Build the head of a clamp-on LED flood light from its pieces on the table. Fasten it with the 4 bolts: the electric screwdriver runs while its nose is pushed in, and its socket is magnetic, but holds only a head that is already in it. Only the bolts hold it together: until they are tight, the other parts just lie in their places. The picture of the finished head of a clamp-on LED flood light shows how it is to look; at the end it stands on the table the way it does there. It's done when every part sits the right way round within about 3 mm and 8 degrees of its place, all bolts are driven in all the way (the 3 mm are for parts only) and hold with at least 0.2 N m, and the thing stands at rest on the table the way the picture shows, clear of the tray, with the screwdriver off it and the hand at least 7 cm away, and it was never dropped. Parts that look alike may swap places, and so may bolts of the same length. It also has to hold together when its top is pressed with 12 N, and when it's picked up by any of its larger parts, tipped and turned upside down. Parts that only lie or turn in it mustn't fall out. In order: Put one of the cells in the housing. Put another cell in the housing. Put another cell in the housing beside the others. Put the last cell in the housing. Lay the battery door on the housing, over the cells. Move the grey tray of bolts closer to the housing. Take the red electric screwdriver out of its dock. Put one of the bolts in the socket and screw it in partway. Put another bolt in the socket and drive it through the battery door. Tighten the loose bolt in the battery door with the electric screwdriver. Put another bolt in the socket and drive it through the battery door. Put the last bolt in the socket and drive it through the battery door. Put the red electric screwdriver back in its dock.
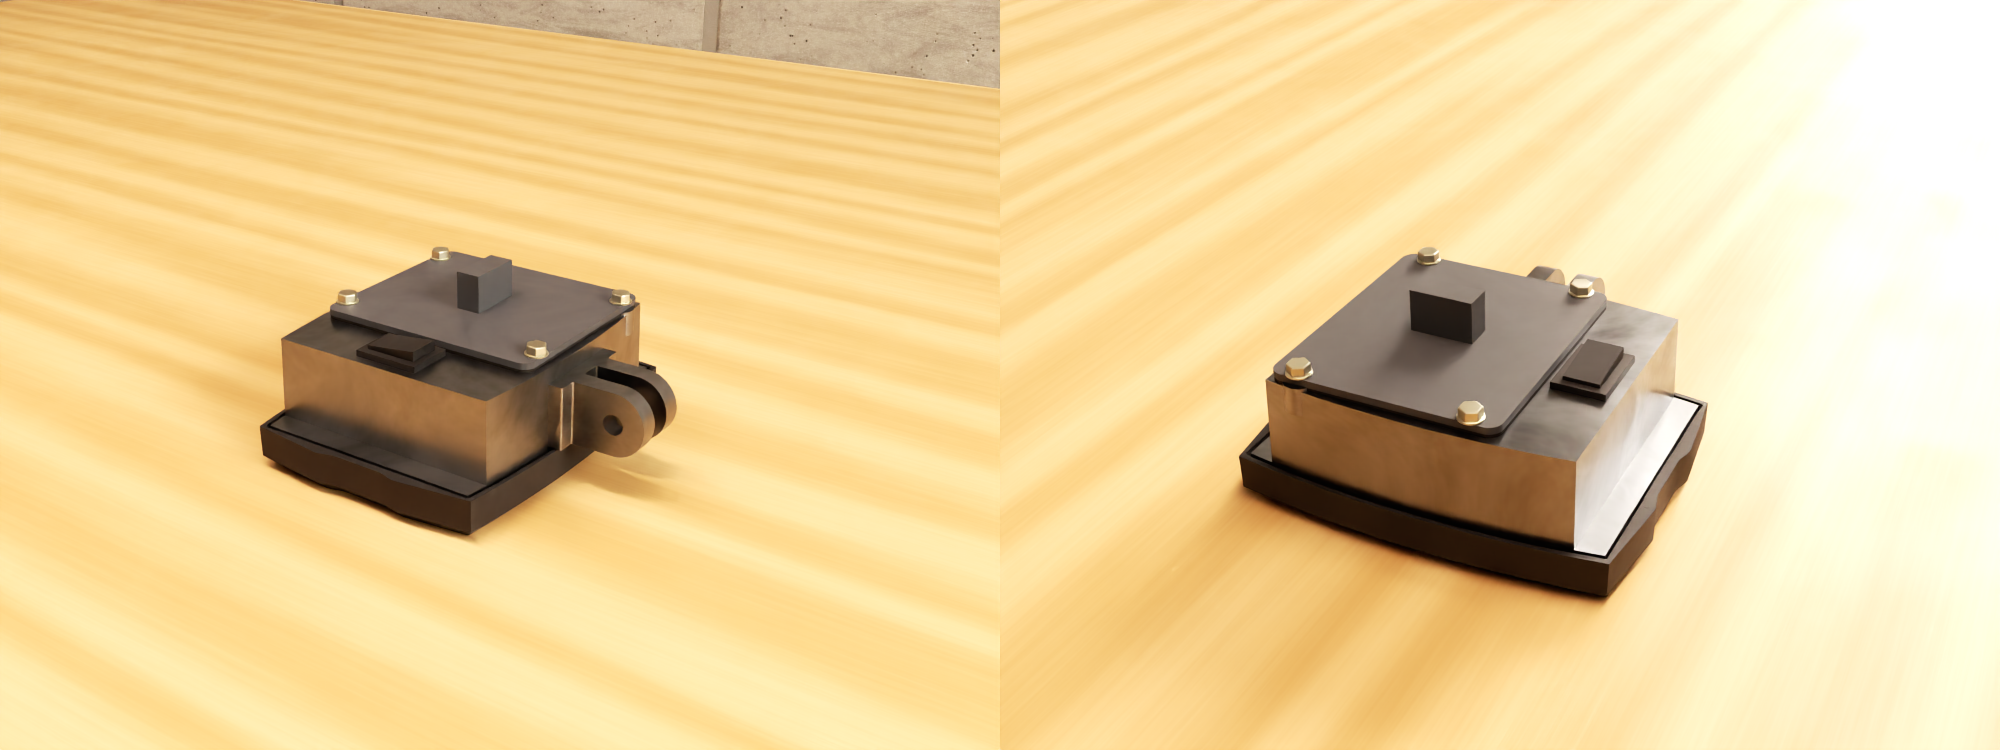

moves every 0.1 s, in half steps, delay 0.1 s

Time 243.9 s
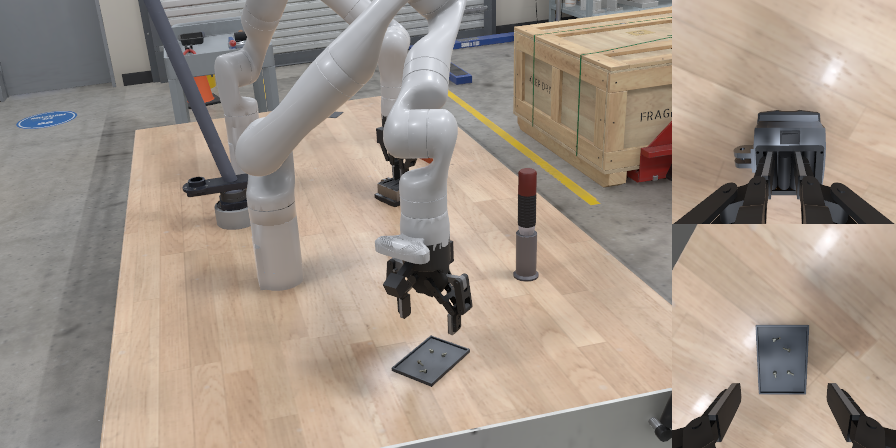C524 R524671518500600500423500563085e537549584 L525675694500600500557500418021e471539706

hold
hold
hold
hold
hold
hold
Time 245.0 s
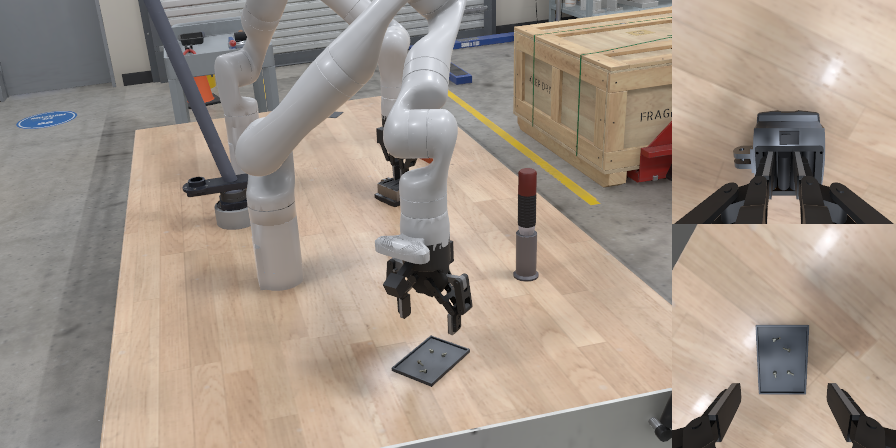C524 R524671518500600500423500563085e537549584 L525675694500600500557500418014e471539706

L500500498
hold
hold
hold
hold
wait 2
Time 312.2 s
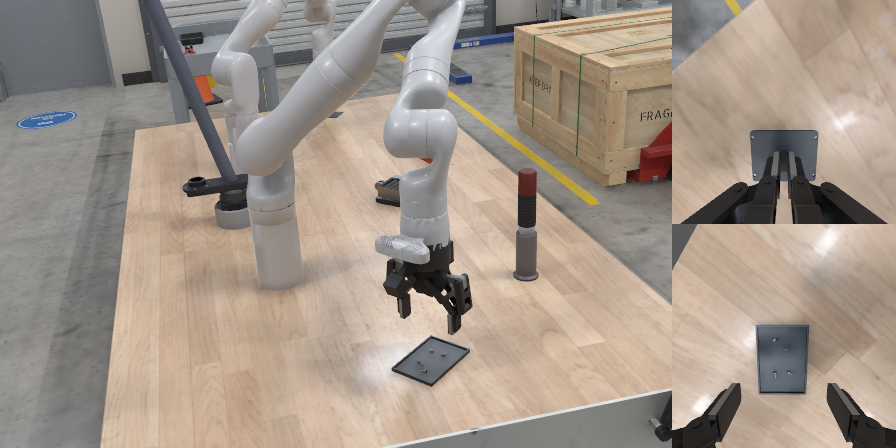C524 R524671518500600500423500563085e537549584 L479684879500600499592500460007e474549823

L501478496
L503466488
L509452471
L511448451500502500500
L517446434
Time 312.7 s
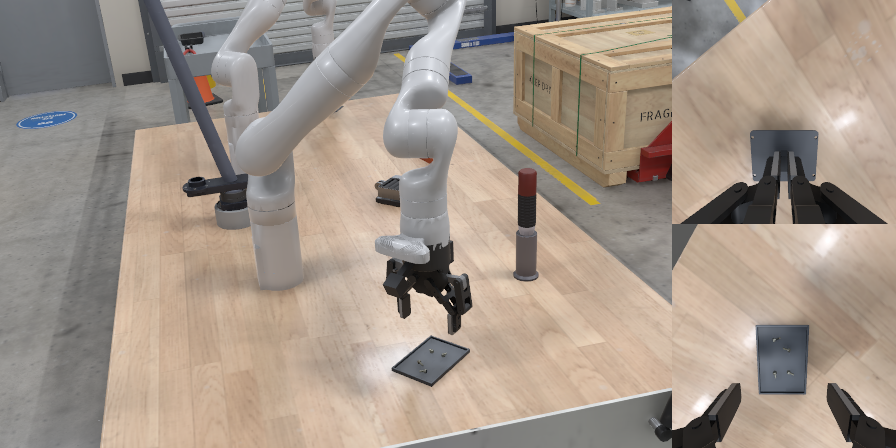C524 R524670518500600500423500563085e537549584 L480675874501600499592499460007e472541815

L517450424500502500500
L518462412500504500500
L515478405500504502500
L519490400
L521494400500502502500
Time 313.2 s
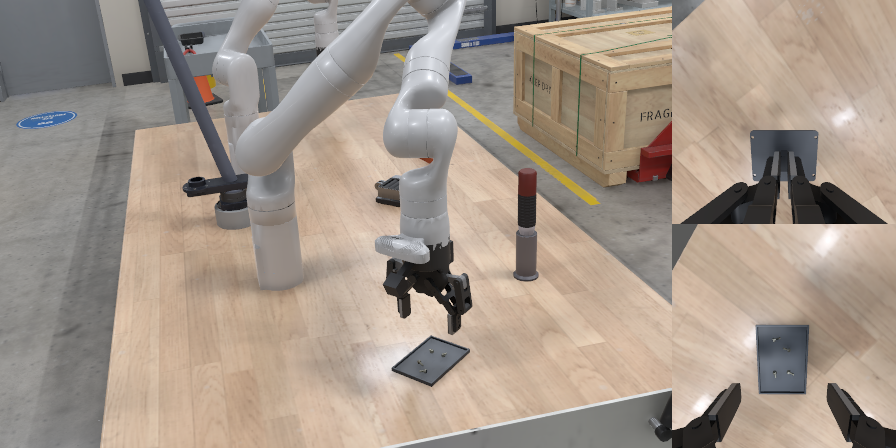C524 R524670518500600500423500563085e537549584 L484665852501600500591499458007e470529796

L520498404500504500500
L519498408500504500500
L521500406498504502500
L524502405
L523500401500504500500
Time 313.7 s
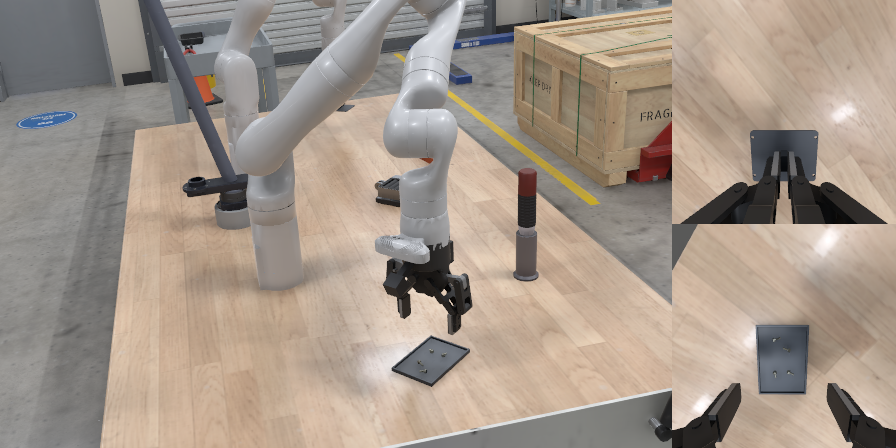C524 R524670518500600500423500563085e537549584 L490665826500600499589500455007e468524780

L522496396500504500500
L525498397500504500500
L527502399
L528502404500502500500
L524498403498504500500
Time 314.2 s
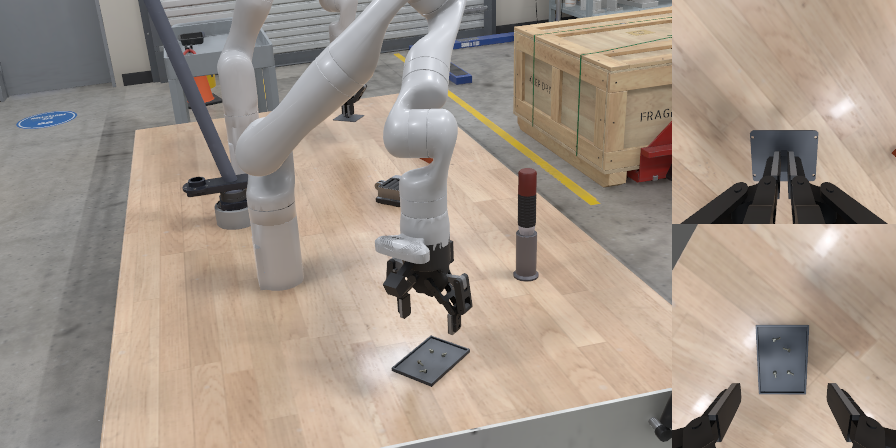C524 R524670518500600500423500563085e537549584 L496665799500600500588500453007e466520765

L520498402498504500500e492496445
L519502400500504500500
L521502400500504500500
L523500401
L521498400498504500500
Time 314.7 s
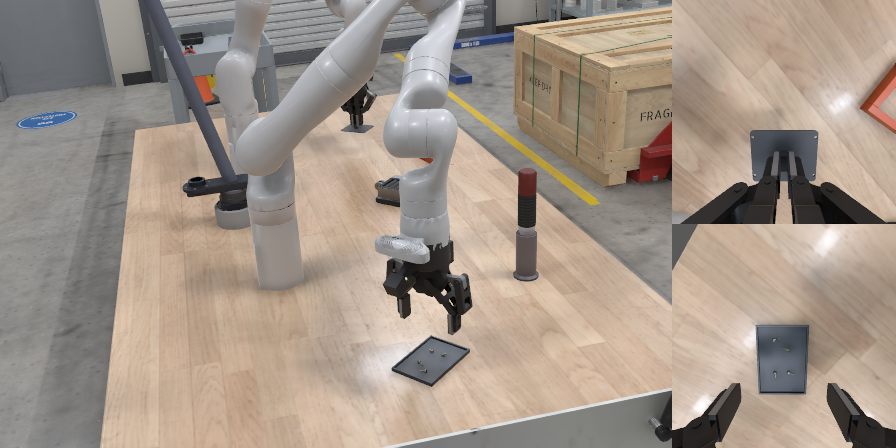C524 R524670518500600500423500563085e537549584 L502665773500600500586500450007e464519751

L521498400
L521496400500504500500
L523496401
L521498400500504500500
L521500398
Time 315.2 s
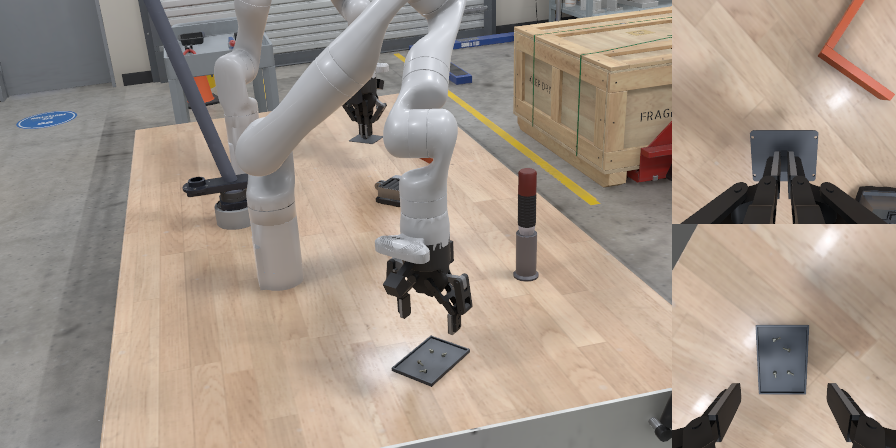C524 R524670518500600500423500563085e537549584 L508664746500600500585500447007e462521738

L521502398498504500500
L521504398
L521504400498504500500
L523502401500504500500
L525502399
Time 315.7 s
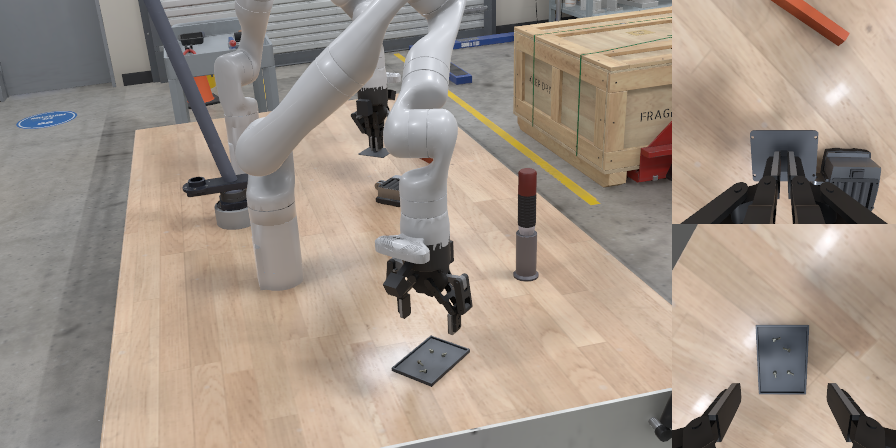C524 R524670518500600500423500563085e537549584 L513665719500600499583500445007e463525724

L525504397498502500500
L523508401
L521510406
L518514422
L514518440500500500500
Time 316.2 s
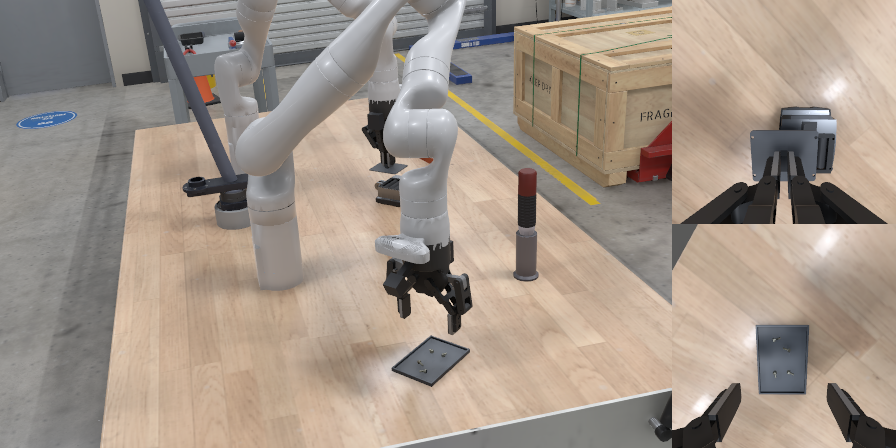C524 R524671518500600500423500563085e537549584 L518666695500600499583500444007e465531713

L508518463
L504514482
L502508498
hold
L502500500
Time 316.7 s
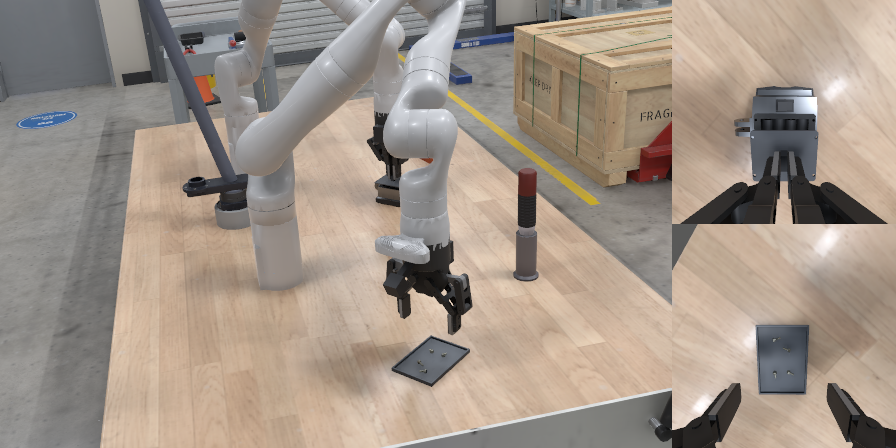C524 R524671518500600500423500563085e537549584 L520670686500600499583500444007e467536707

hold
hold
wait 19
L502502502
L503504505
L506508510
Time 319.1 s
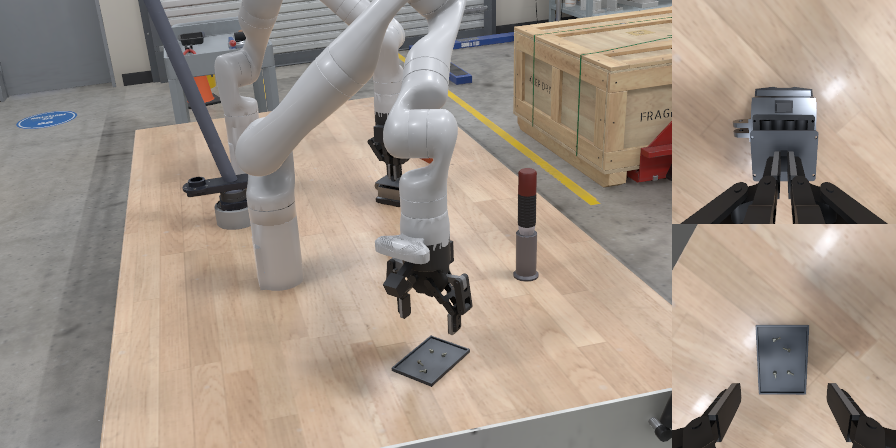C524 R524671518500600500423500563085e537549584 L521671686500600499583499444007e468536707

L509510512
L509510512
L508510508
L505510503
L503508503
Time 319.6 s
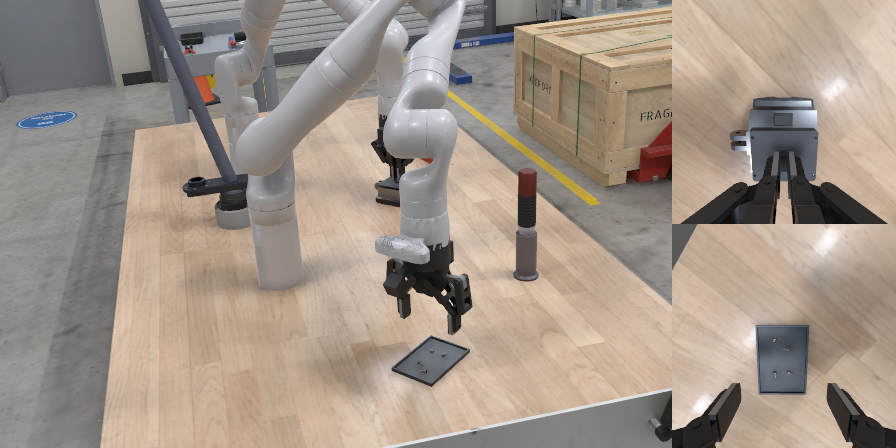C524 R524671518500600500423500563085e537549584 L523673688500600499583500444007e471538707

L500504500500502500500
hold
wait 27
L498502502
L496504501500498500500
hold
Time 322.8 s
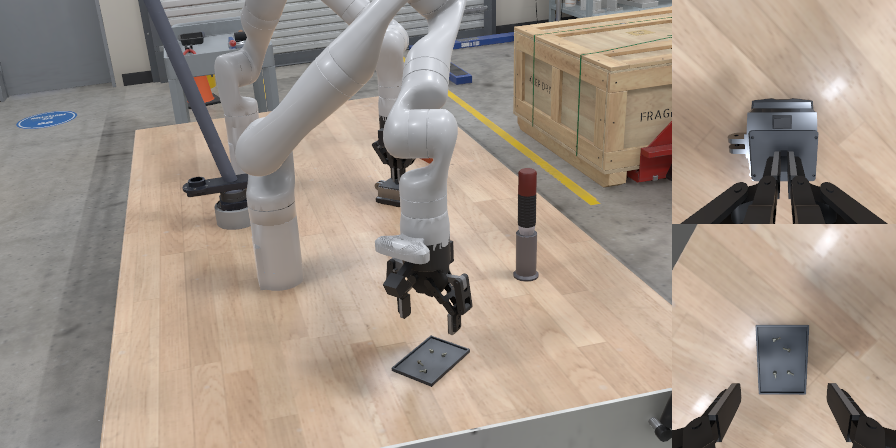C524 R524671518500600500423500563085e537549584 L523673689500600499582500443007e471538707

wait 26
L498504502
L497504503
L497504503500502502500
L497504503
hold
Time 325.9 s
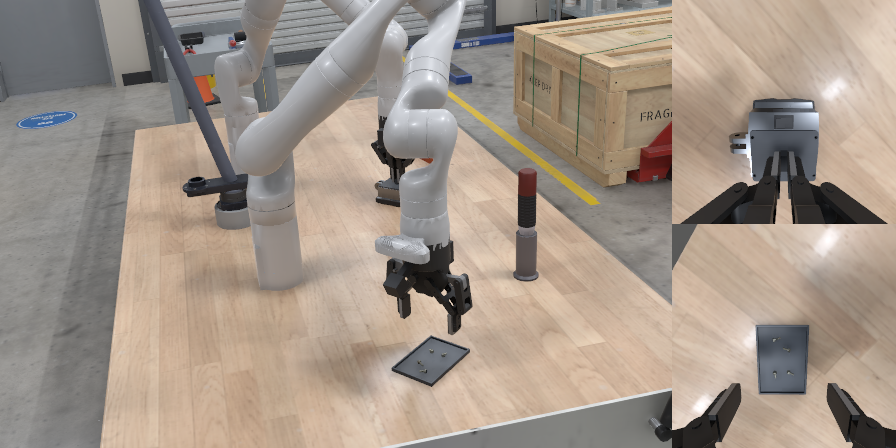C524 R524671518500600500423500563085e537549584 L523673689500600499582499443007e471537708

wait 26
L498504502
L496504501500498500500
hold
hold
hold
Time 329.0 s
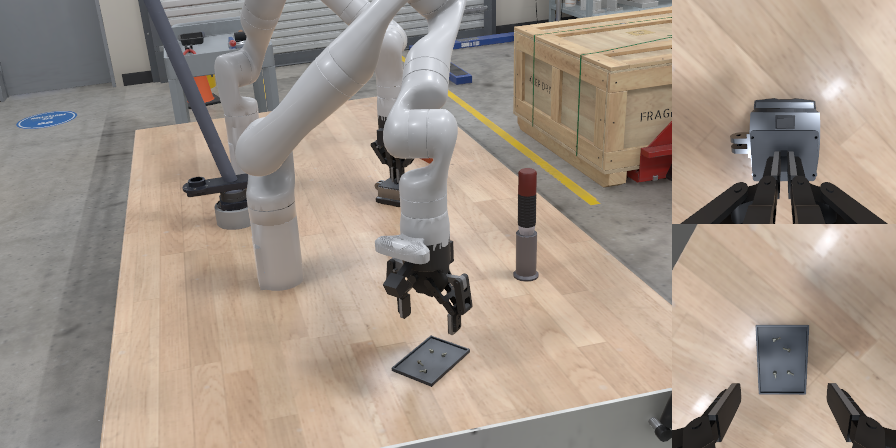C524 R524671518500600500423500563085e537549584 L522673689500600499583499444007e470537707

hold
hold
hold
hold
hold
hold
hold
hold
hold
hold
hold
hold
hold
hold
hold
hold
hold
hold
hold
hold
hold
hold
hold
hold
hold
L498502500
hold
hold
hold
hold
hold
hold
hold
hold
hold
hold
hold
hold
hold
hold
hold
hold
hold
hold
hold
hold
hold
hold
hold
hold
hold
hold
hold
hold
hold
hold
hold
hold
hold
L500502500
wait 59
L502502500
L502502498
hold
hold
hold
hold
hold
hold
hold
hold
hold
hold
hold
hold
hold
hold
hold
hold
hold
hold
hold
hold
hold
hold
hold
hold
hold
hold
L500502500500502500510
hold
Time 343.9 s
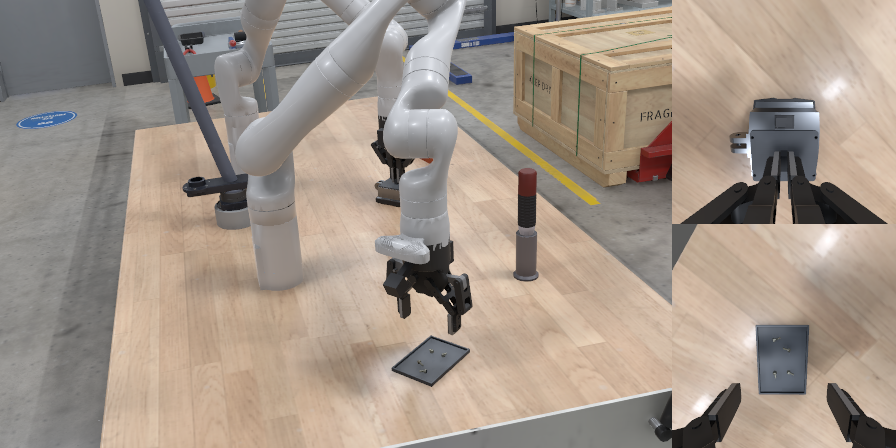C524 R524671518500600500423500563085e537549584 L523674689500600499583499444007e471538707

hold
hold
hold
L500496500
L500490500
L502484500
